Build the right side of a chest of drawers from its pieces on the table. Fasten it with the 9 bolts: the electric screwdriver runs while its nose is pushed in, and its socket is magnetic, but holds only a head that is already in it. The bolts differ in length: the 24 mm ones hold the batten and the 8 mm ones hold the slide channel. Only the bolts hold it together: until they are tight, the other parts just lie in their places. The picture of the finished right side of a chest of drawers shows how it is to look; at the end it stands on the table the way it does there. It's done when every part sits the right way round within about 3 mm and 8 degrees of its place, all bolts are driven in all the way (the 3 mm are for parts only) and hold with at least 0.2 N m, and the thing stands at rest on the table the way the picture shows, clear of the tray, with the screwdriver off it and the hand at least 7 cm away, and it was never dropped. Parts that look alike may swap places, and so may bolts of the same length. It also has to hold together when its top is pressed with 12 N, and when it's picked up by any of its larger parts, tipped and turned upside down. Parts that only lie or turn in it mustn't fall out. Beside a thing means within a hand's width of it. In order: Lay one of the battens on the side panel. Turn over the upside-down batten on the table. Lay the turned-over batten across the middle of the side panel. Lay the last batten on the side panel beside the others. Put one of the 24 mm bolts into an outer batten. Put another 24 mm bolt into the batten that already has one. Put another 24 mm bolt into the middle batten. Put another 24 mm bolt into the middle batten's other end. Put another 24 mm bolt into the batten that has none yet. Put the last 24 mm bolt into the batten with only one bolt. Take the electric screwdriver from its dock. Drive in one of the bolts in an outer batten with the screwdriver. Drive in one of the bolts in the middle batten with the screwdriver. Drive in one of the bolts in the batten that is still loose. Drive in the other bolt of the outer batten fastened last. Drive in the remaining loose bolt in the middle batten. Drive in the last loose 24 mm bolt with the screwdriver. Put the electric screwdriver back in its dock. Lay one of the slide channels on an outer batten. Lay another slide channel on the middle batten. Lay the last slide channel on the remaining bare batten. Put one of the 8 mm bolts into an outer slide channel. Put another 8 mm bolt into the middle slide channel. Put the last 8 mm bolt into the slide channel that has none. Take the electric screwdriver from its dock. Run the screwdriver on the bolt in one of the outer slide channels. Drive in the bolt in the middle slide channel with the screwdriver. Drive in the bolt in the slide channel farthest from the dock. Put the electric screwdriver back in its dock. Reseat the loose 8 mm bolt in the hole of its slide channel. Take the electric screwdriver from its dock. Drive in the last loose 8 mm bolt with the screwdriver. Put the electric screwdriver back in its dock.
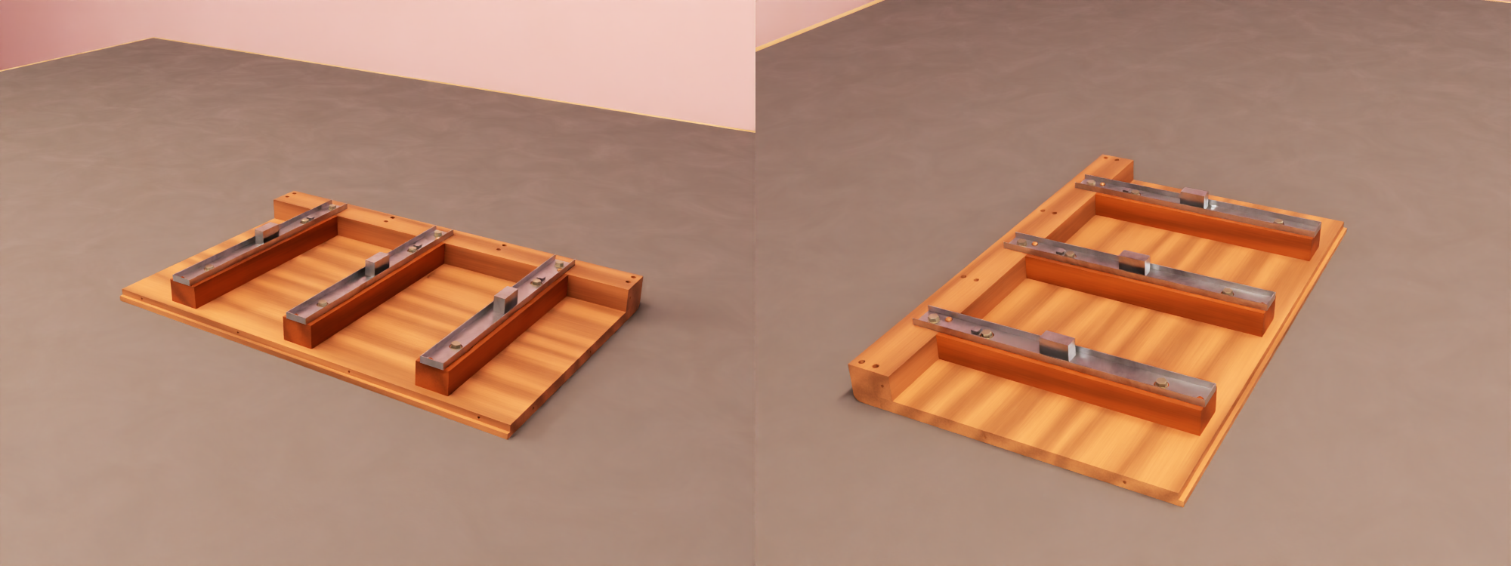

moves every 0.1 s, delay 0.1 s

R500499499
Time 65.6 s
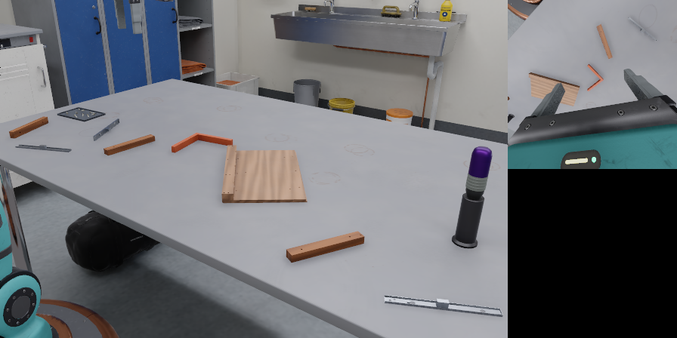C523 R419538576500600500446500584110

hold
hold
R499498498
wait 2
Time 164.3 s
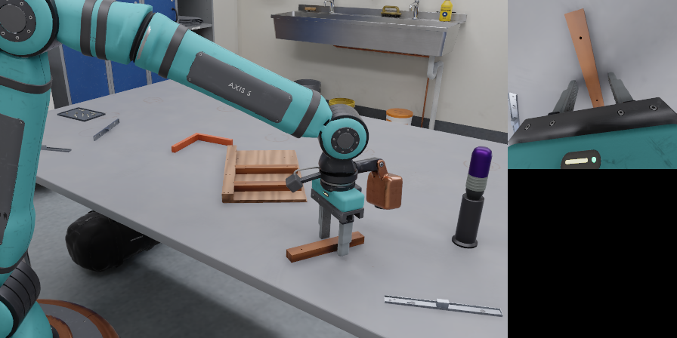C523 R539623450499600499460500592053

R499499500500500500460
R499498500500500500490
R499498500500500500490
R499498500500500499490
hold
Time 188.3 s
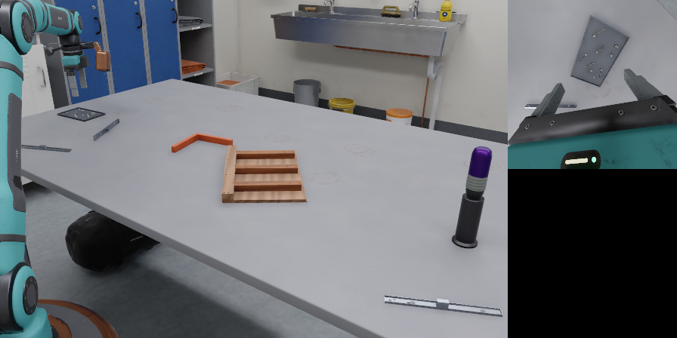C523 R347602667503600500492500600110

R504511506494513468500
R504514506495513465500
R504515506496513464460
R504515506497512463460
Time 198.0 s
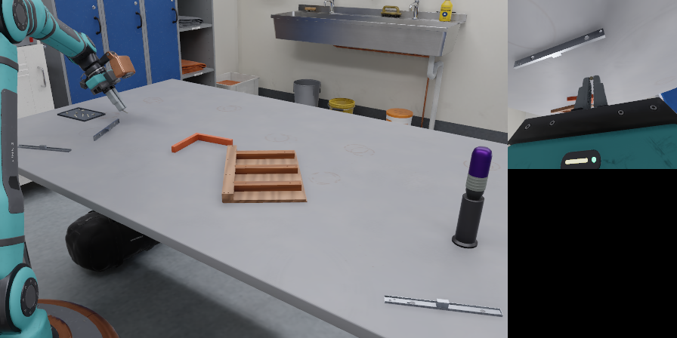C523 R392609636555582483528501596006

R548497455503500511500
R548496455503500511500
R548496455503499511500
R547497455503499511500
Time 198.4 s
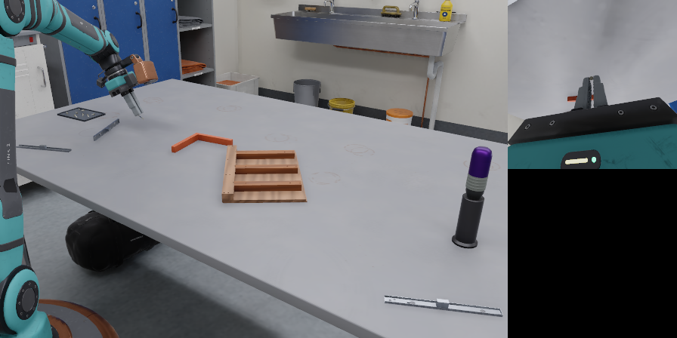C523 R411609618541590487527502596006

R546498454503500511500
R547499454503500511500
R548499455503500511500
R549498456503499510500
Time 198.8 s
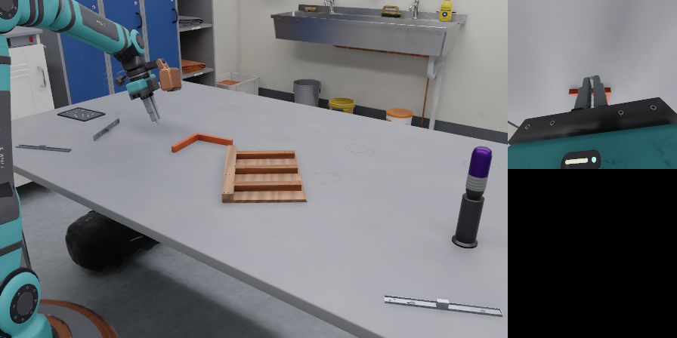C523 R425609605530595490526502596006

R549497456503499510500
R549498455503499510500
R550498455502500511500
R550496454502500511500
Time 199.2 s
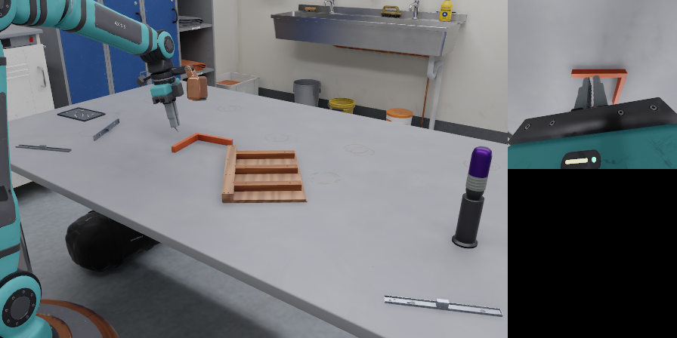C523 R444609587515599495525501597006

R549495454502500511500
R548495454503500510500
R547496455503500510500
R547497456503499510500
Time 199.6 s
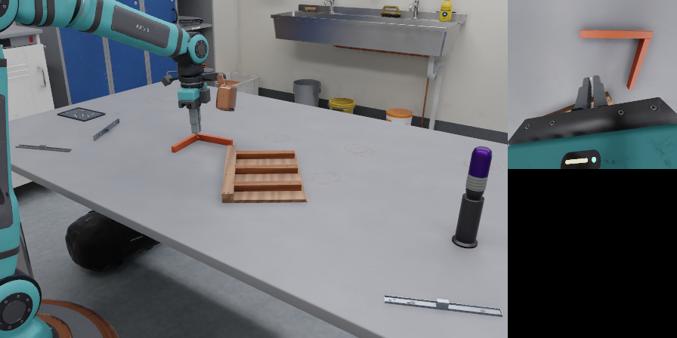C523 R460608574503600497524502597006

R547496456503499511500
R547497456503499511500
R547497456503500511500
R546498456503500510500
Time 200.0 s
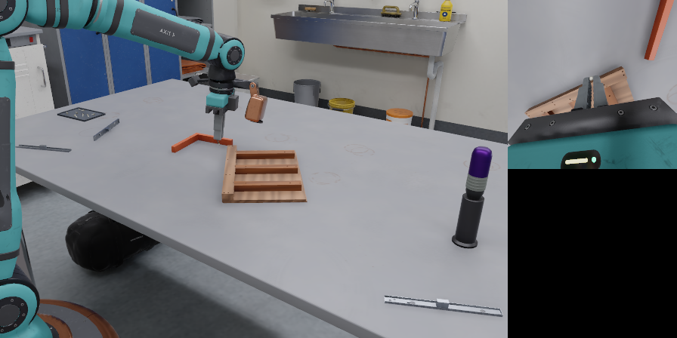C523 R478607556488599502523501597006

R546497455503500511500
R545497454503499511500
R545496454502499511500
R545497455502499511500
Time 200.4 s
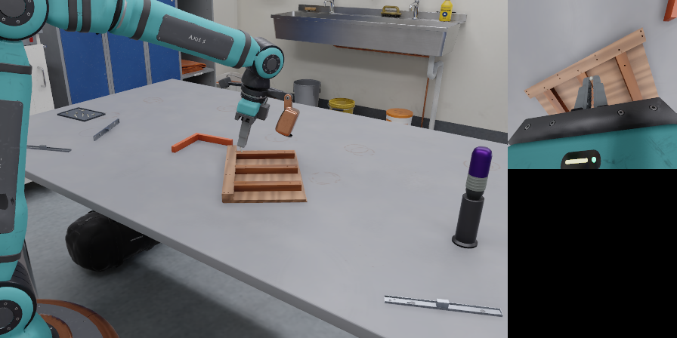C523 R494606541475597506523500597006

R545498456502499510500
R545499457503499511500
R545499457503500511500
R543500459503500510500
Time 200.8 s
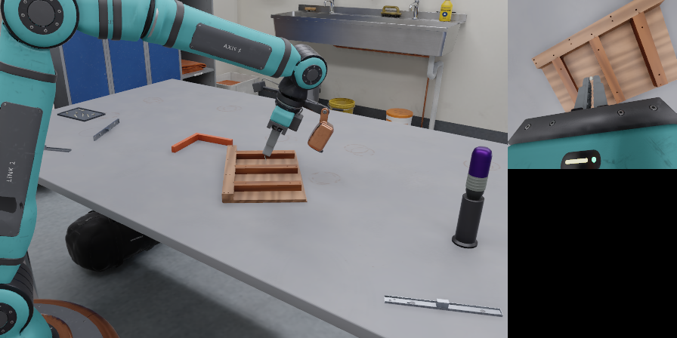C523 R508606527464593509522500598006

R539501463503500509500
R528506473502499507500
R517512484
R506514493
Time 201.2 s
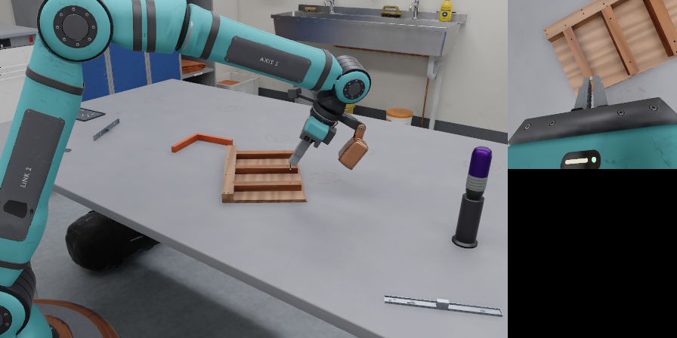C523 R524607512452587513522498597006

R501512498
R499507499
hold
hold
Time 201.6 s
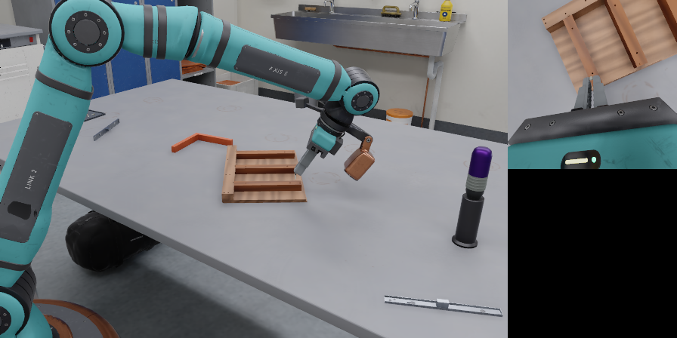C523 R526611510450586512522499598006

hold
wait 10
R497499501
R495500501
R493500502
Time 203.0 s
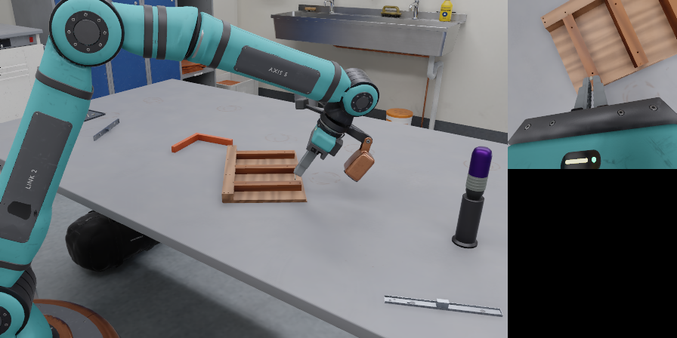C523 R526612510450586512522499598006

R493501502500500501500
R493501503
R494502502
R495502501
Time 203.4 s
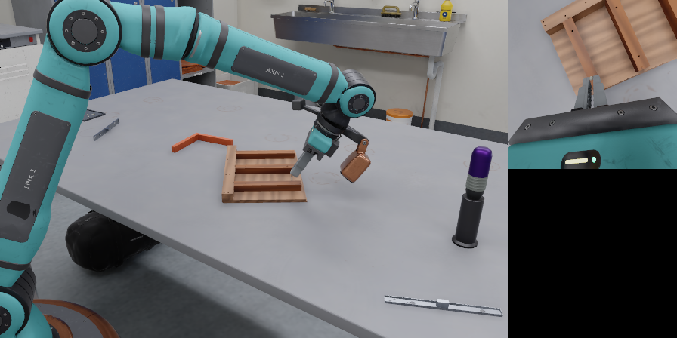C523 R524613511450585512522499598006

R497502501
R499502501
R500502501
hold
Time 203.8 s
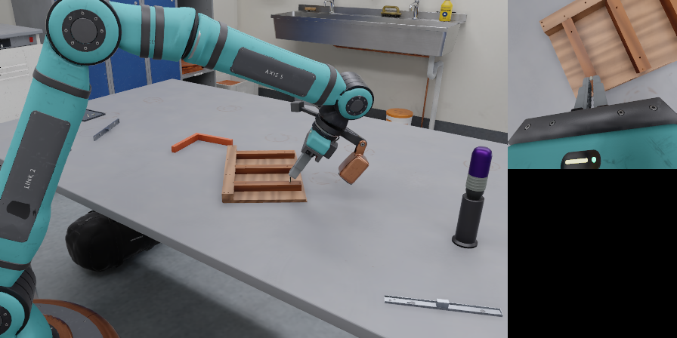C523 R523614511450585512522499598006

R499501500
hold
R499501500
hold
R499499500
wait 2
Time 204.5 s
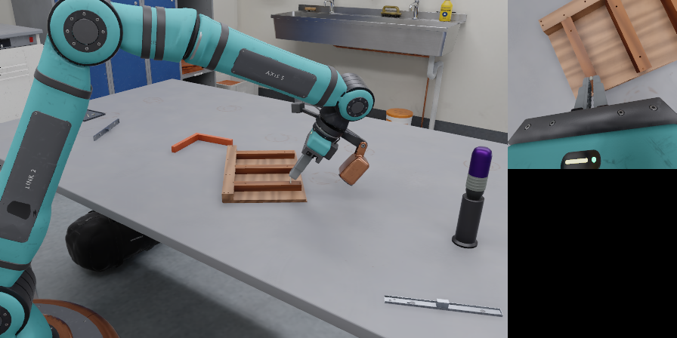C523 R523614511449585512522499598006

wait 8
R499500501
R498500501
hold
R498499500
hold
R498500499
R499499499
R500499500
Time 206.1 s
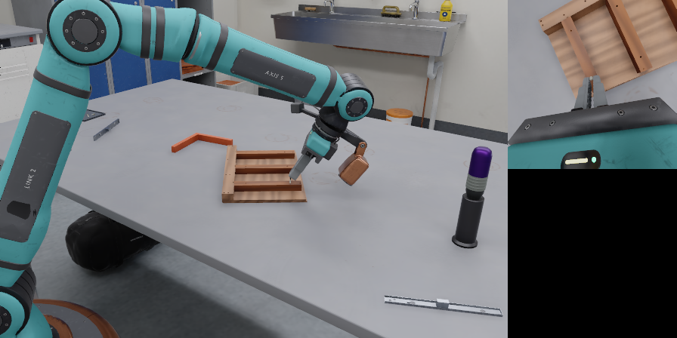C523 R523614511450585512522499598006

hold
R500500501
R499500501
hold
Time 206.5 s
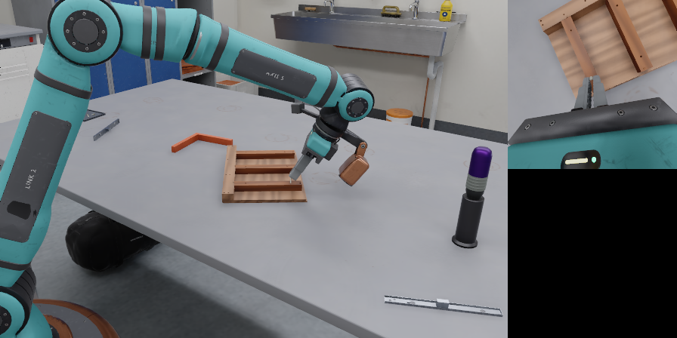C523 R523615511449585512522499598006

hold
hold
hold
hold
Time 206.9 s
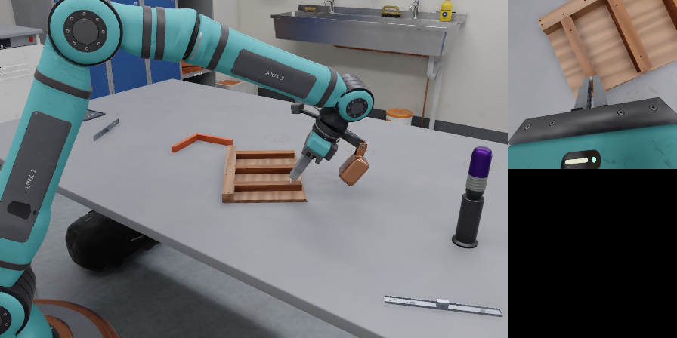C523 R523615511450585512522499598006

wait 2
R499500500
R499502500
hold
R499500500500500499514
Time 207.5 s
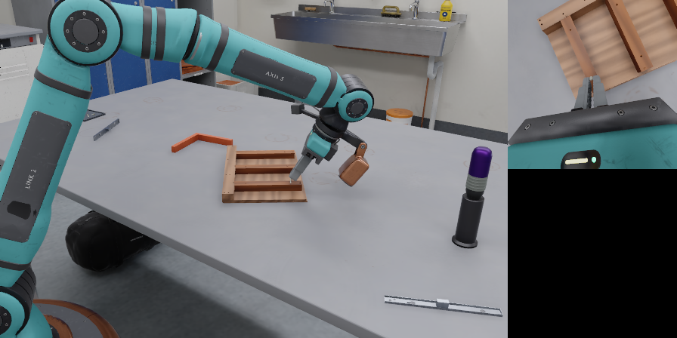C523 R523615511450585512522499598006

R499499500500500499507
hold
hold
hold
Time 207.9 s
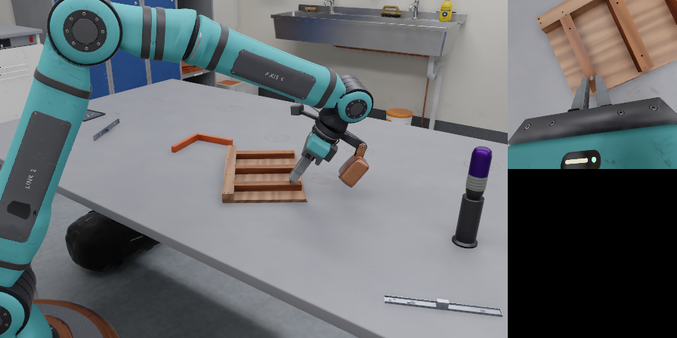C523 R523616511450586512522499598013

hold
hold
hold
hold
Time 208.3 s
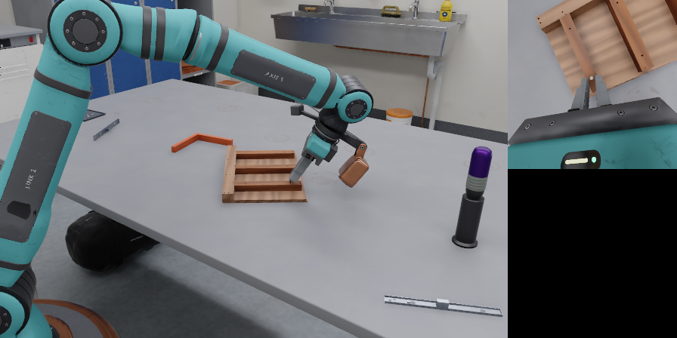C523 R523616511450586512522499598013

hold
hold
hold
hold
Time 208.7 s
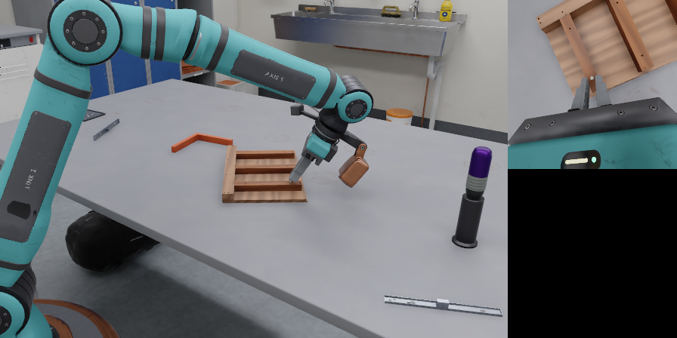C523 R523616511450586512522499598013

hold
hold
hold
hold
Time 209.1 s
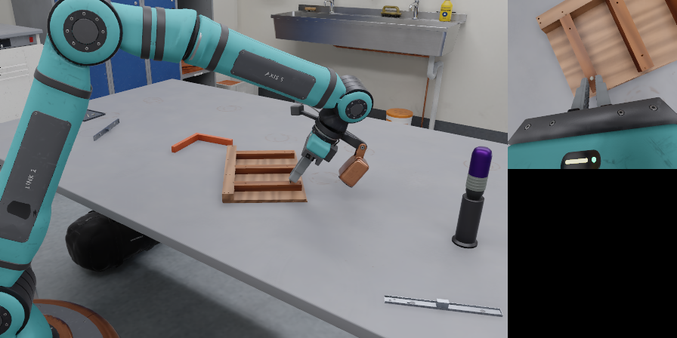C523 R523616511450586512522499598013

hold
hold
hold
R498496500
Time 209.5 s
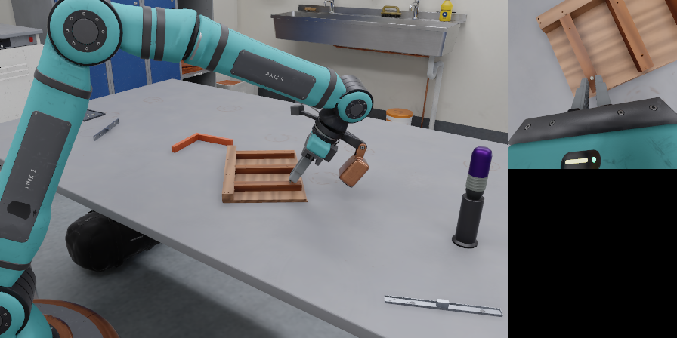C523 R523616511450586512522499598013

R498491500
R497482501
R496472503501499500500
R488471510503497500500
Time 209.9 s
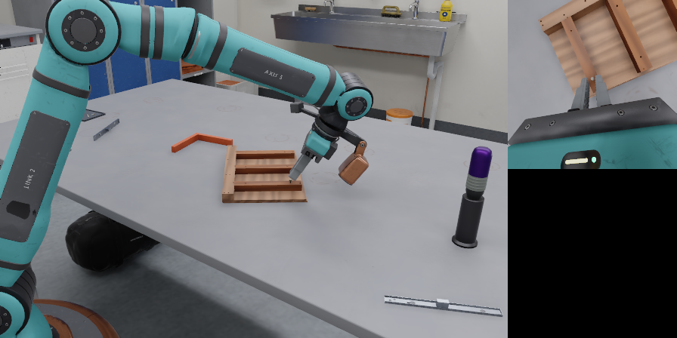C523 R523614511450586512522499598013

R478476519506494499500
R466487530509491498500
R458494537512489497500
R453499541513487497500
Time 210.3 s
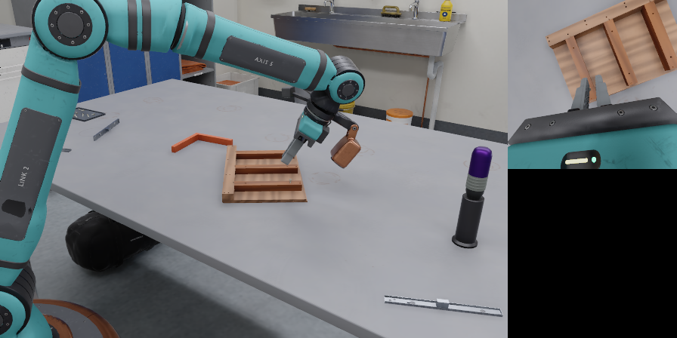C523 R517605517450586514516493598013

R450501543514487497503
R450501544514486496500
R451501544514487496495
R451500543514487496500
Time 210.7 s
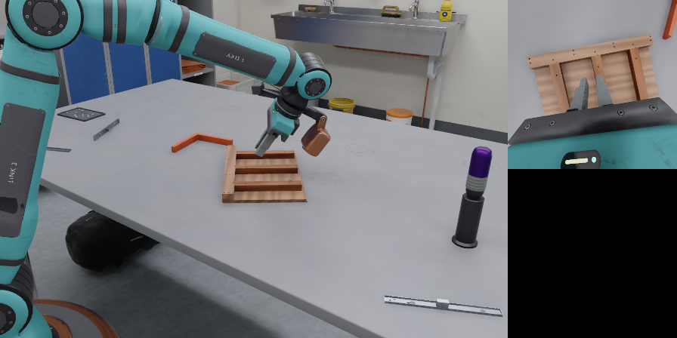C523 R501606532451585520499477597016

R451501544514487496500
R450501544514487495500
R450501544514487495500
R450500543514487495500
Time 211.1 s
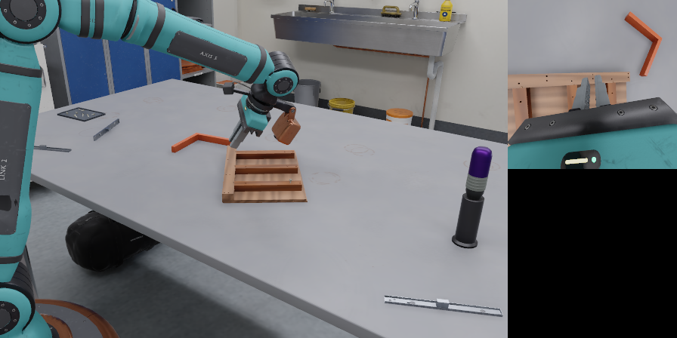C523 R484607547451584525482462591011

R450500542514487495500
R450500542514487494500
R450501542514487494500
R451501542514487494500
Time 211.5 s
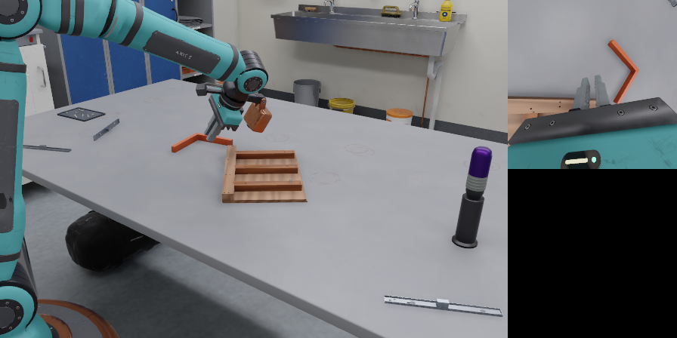C523 R467607562452582531465450579011

R452501542514488494500
R452500541514488494500
R451500540514488494500
R451499539514488493500
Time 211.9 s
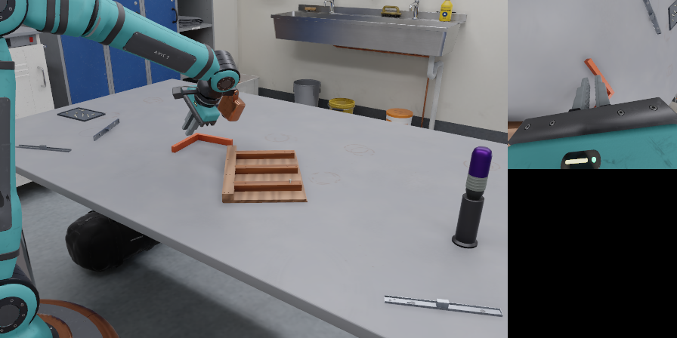C523 R450608577453581536449442564011

R450499539514488493500
R450499541514488492500
R450499543514488492500
R449500543514488492500
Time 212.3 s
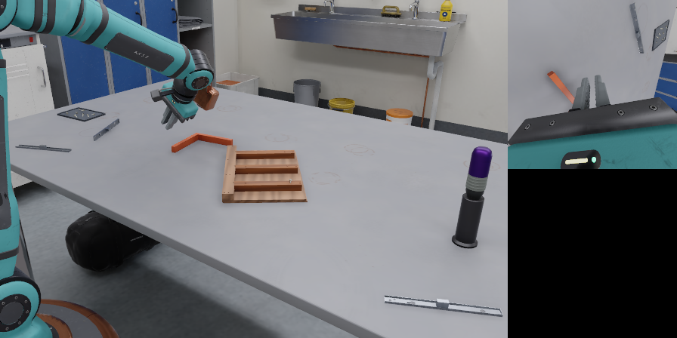C523 R433608592454578542436438545011

R448499543514488492500
R448499542514488492500
R449499541514488492500
R450500541514488492500
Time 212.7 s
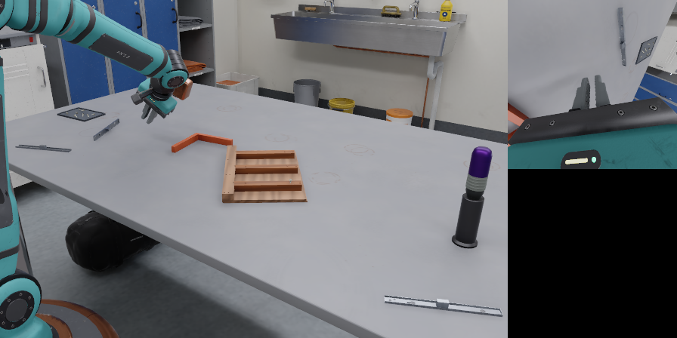C523 R415608607456576548424440525011

R451500541514489491500
R451501541514489491500
R451500541514489491500
R451500541513489491500
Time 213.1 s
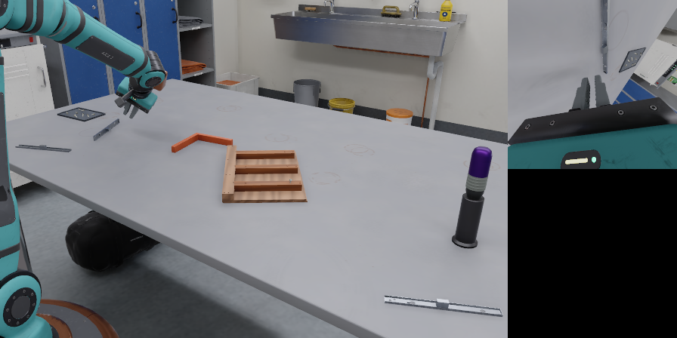C523 R398609622457573553416447504011

R450499541513489490500
R450499541513489490500
R450499542514489490500
R451499542514490490500
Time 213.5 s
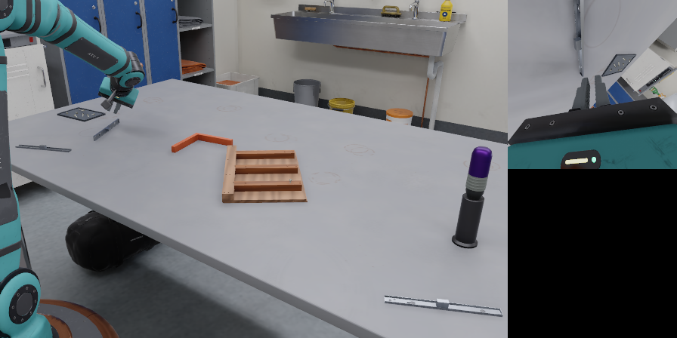C523 R381609636457570558411458485011

R450500541514490489500
R450500539513490489500
R449500538513490489500
R449502538513490489500
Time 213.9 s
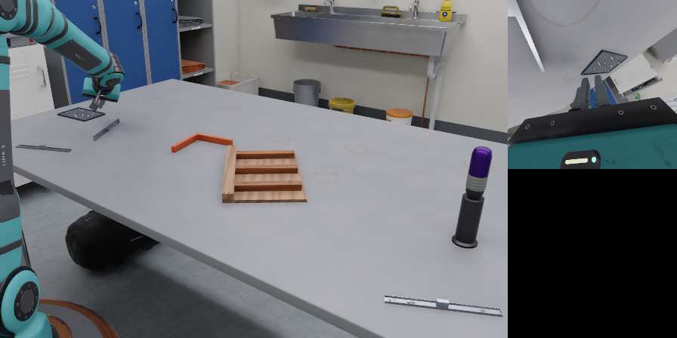C523 R364609651459566563409474468011

R448501539513490488500
R453502536512491489500
R460502531510493491500
R473507521507495494500
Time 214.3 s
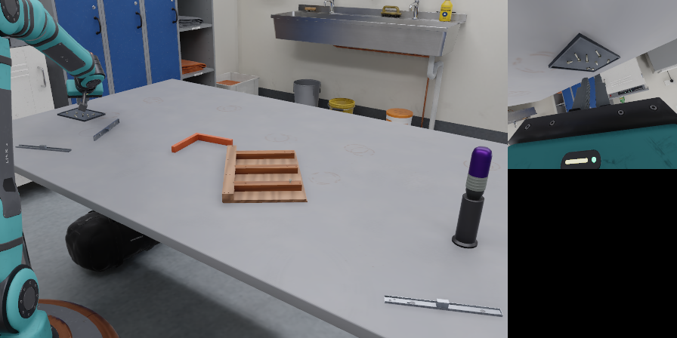C523 R348610663460562567411490456011

R485511512505497497500
R494514504
R499511500
R501507499
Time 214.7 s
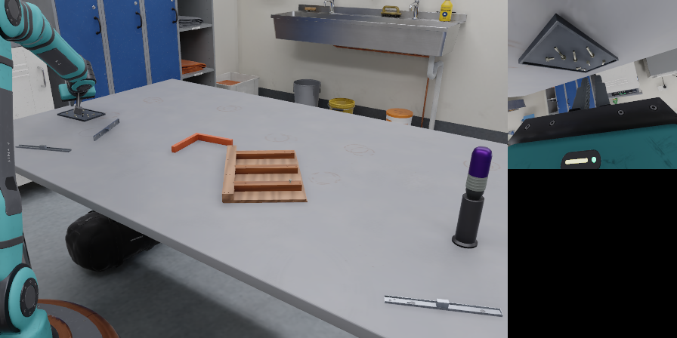C523 R339614670460560570413500450011

hold
hold
hold
hold
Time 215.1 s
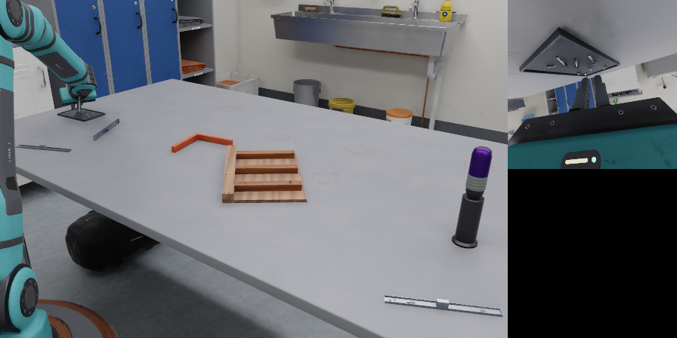C523 R339616670460559570413500450011

hold
hold
hold
hold
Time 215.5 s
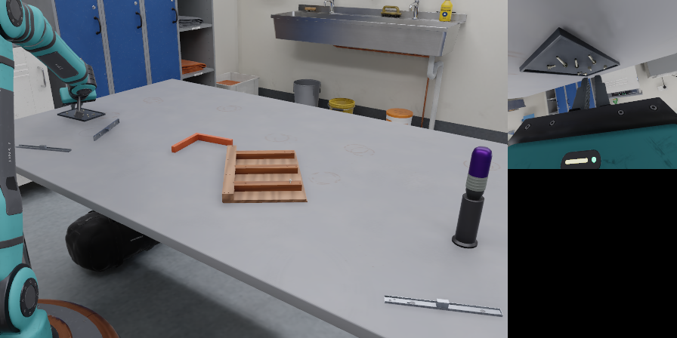C523 R339616670460559570413500450011

hold
hold
hold
hold
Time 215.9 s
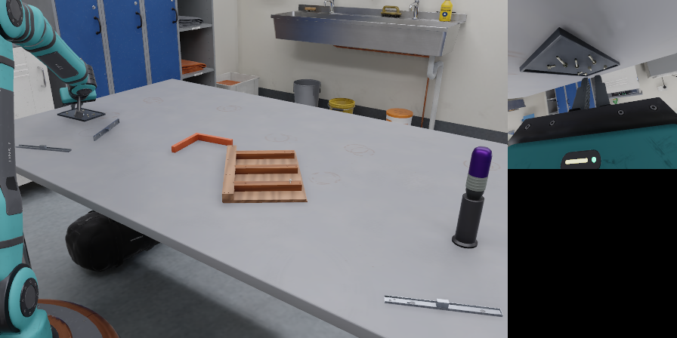C523 R339616670460559570413500450011

hold
hold
hold
hold
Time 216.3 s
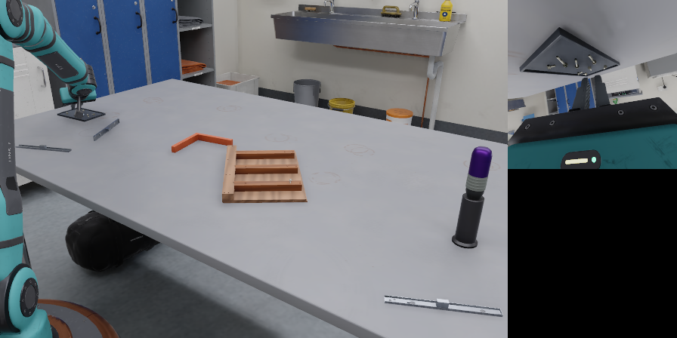C523 R339616670460559570413500450011

hold
hold
hold
R499500500
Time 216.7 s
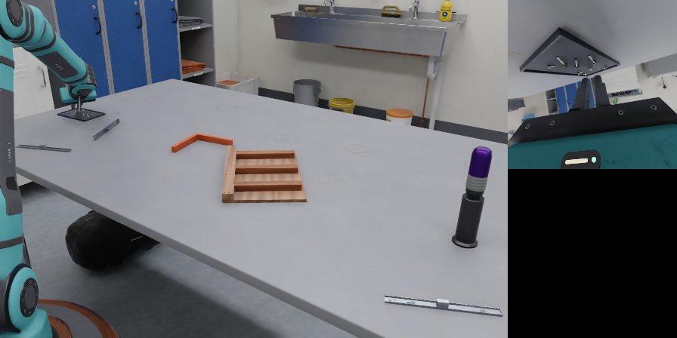C523 R339616670460559570413500450011

R498501501
R498503503500501499500
R498504503
R498504503
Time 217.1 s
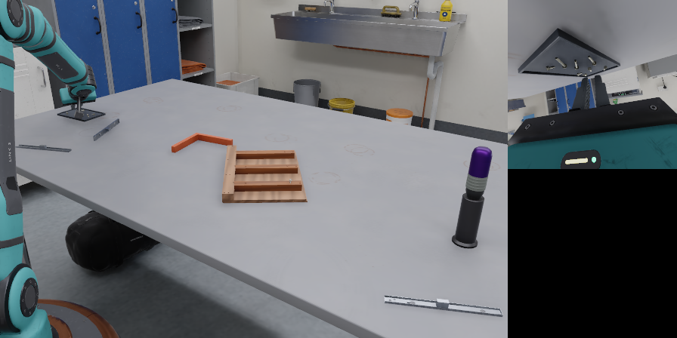C523 R339617671460559570413500450011

R498504503
R498504503
R498504502
R497504502
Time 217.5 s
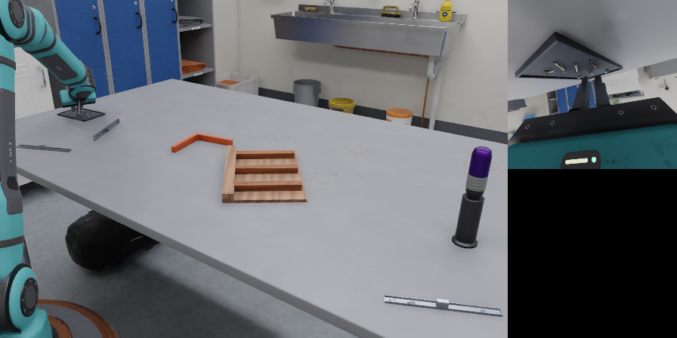C523 R339619673461560570413501451011

R498504501
R499504500
R500503499
R500501498
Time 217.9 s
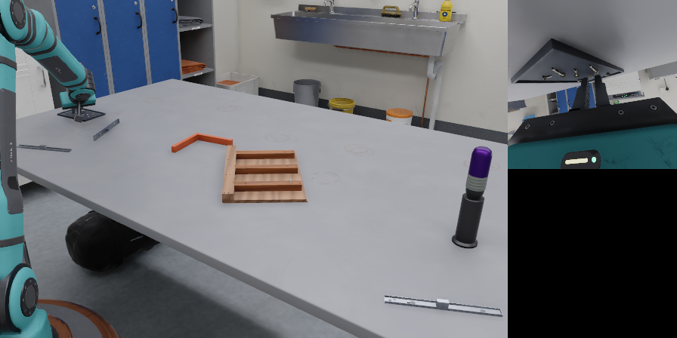C523 R338621673461560570413501451011

R500500498
hold
hold
R500499499500500500489
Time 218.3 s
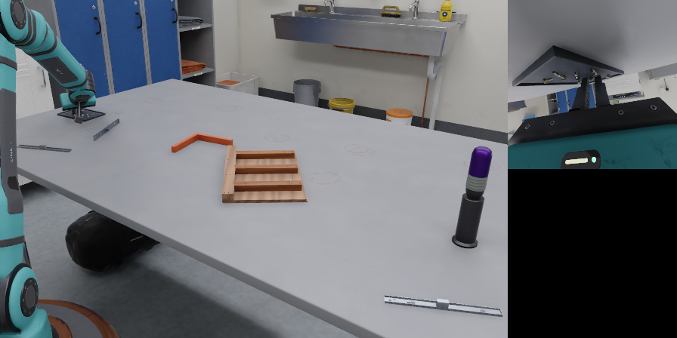C523 R338622673461560570413501451011

hold
hold
hold
hold
hold
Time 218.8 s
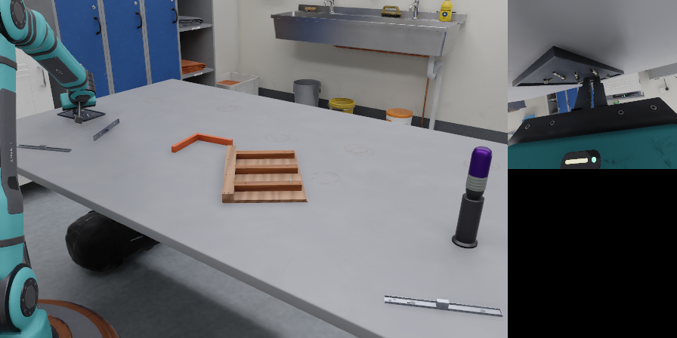C523 R338622673461559570413500451006

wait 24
R499498499
R499495499
R500489498
R504479496
R509473490499500498500
